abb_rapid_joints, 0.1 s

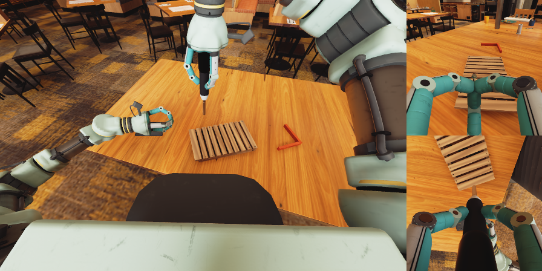R joints 108 11 -76 87 -122 133 67, 460 6 370, 0 4 -100, -81 58 2, 22, tips 0 -17 146, 17 10 146, -18 10 147. L joints 31 59 -44 112 -57 37 -141, 469 133 187, 31 -94 -15, -80 -34 49, 0, tips 0 7 132, 7 -4 132, -6 -4 132. Torso joints 332. Base. Camera 99 4 597, 58 1 -81, 2 -100 0
T_ROB_R: MoveAbsJ [108.0,11.3,-76.0,87.0,-121.5,133.4,67.0], vmax, fine, tool0;
T_ROB_R: g_MoveTo 22.3;
T_ROB_R: Set_thumb [0.0,-17.4,145.7];
T_ROB_R: Set_index [16.7,9.6,146.4];
T_ROB_R: Set_middle [-18.3,9.8,146.5];
T_ROB_L: MoveAbsJ [31.1,58.6,-44.5,112.3,-57.5,37.2,-141.4], vmax, fine, tool0;
T_ROB_L: g_MoveTo 0.0;
T_ROB_L: Set_thumb [0.0,7.4,132.2];
T_ROB_L: Set_index [7.1,-4.2,132.3];
T_ROB_L: Set_middle [-6.4,-3.8,131.9];
Set_torso [331.9];
Set_base [0.0,0.0,0.0];

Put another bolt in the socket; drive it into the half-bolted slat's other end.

T_ROB_R: MoveAbsJ [109.6,0.5,-76.0,74.2,-123.5,133.9,66.4], vmax, fine, tool0;
T_ROB_R: g_MoveTo 7.7;
T_ROB_R: Set_thumb [0.0,0.4,135.9];
T_ROB_R: Set_index [-10.2,-3.2,129.4];
T_ROB_R: Set_middle [9.7,-3.4,128.5];
T_ROB_L: MoveAbsJ [31.1,54.7,-44.6,111.0,-57.2,36.4,-143.0], vmax, fine, tool0;
T_ROB_L: Set_thumb [0.0,4.7,130.7];
T_ROB_L: Set_index [2.2,-1.2,128.8];
T_ROB_L: Set_middle [-3.4,-1.3,128.8];
Set_torso [333.6];
Set_base [0.0,0.2,0.0];
